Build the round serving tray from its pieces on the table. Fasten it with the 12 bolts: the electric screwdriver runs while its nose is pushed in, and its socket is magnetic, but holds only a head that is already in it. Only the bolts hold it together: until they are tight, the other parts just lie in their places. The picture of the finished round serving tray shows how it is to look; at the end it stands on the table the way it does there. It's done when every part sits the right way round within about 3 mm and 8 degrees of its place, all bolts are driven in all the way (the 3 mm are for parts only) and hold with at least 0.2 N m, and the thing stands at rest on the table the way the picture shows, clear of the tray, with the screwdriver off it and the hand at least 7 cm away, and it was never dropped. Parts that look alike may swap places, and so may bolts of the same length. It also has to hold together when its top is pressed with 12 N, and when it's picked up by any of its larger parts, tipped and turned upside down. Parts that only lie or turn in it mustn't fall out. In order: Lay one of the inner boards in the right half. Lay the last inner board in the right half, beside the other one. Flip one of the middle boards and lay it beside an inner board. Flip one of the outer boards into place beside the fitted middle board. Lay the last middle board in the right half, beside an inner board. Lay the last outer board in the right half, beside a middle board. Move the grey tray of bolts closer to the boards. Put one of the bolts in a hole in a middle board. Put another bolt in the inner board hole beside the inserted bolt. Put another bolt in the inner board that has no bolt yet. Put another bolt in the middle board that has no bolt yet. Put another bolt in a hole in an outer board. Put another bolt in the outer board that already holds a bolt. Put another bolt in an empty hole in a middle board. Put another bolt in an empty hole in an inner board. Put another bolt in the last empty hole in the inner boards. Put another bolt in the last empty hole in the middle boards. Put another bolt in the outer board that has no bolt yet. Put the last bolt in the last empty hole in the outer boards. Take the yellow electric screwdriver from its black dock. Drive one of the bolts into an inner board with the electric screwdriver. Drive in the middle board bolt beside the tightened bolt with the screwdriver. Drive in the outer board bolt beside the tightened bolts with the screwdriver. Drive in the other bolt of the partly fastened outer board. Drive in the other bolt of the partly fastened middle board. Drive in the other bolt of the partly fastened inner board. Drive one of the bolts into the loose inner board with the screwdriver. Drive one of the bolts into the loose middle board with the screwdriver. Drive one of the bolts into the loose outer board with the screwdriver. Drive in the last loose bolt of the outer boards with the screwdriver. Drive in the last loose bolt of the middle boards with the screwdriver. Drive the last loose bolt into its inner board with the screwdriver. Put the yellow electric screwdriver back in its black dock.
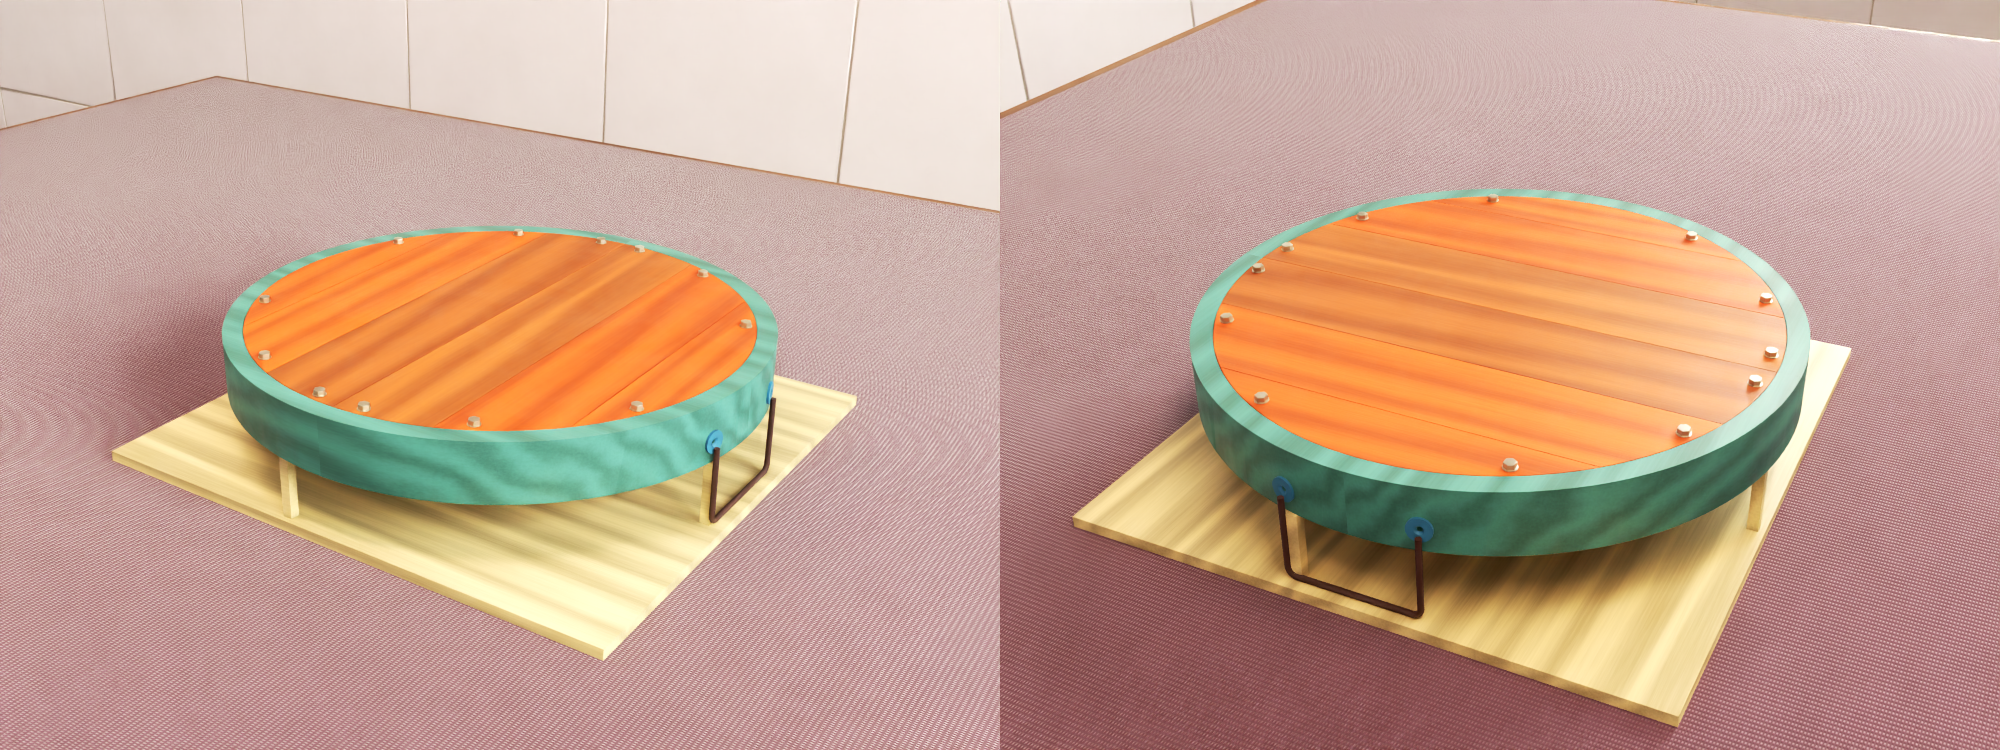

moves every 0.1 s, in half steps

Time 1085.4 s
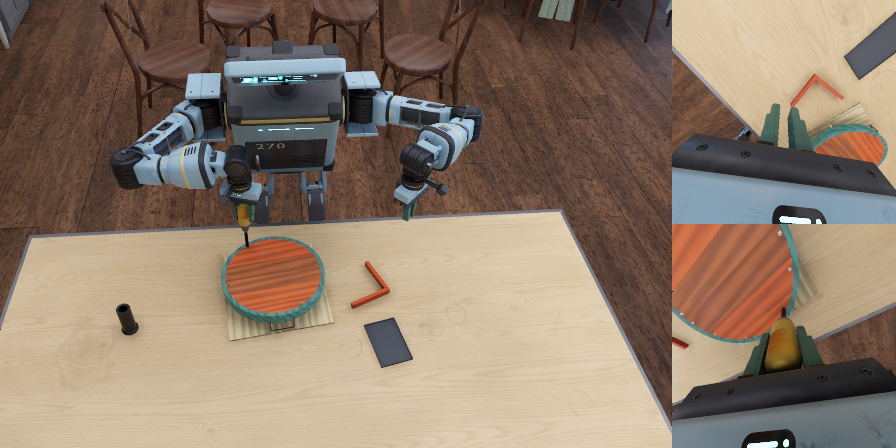C546 R438826570501600500402501519035e361783575 L558815564500600500436500423013e602775625

hold
hold
hold
hold
R501510502
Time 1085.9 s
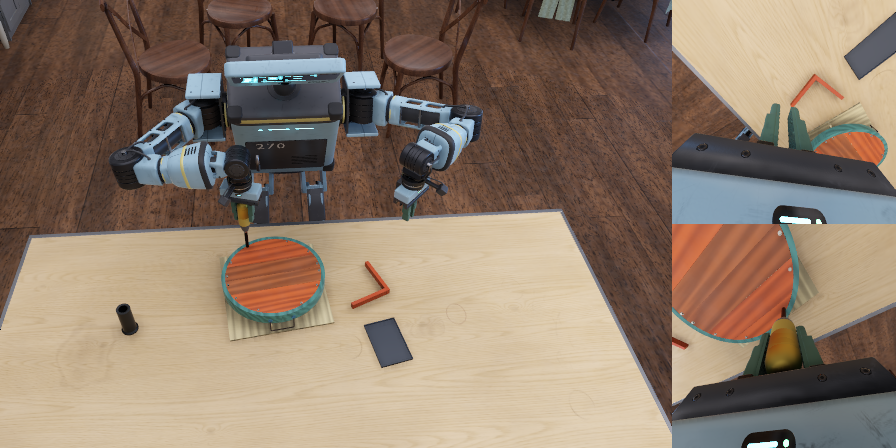C546 R438826570501600500402501519035e361783575 L558815564500600500436500423013e602775625

hold
hold
R502510499
hold
R500510500
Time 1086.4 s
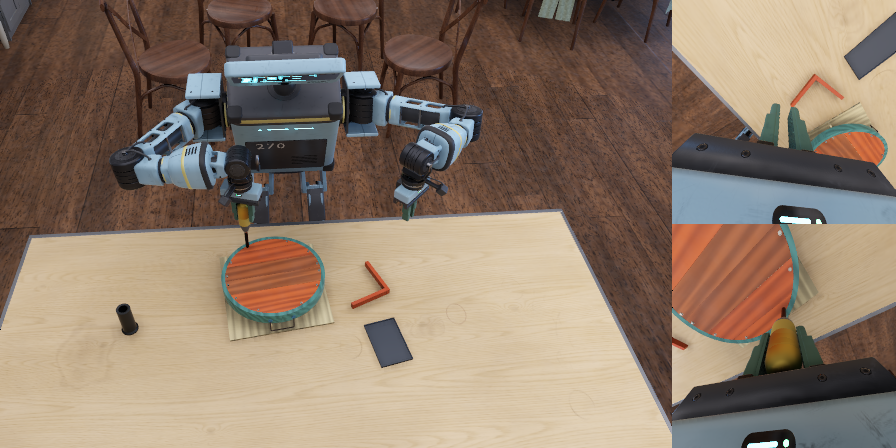C546 R438826570500600500402500519035e362783574 L558815564500600500436500423013e602775625

hold
hold
R500510500
hold
R500510500
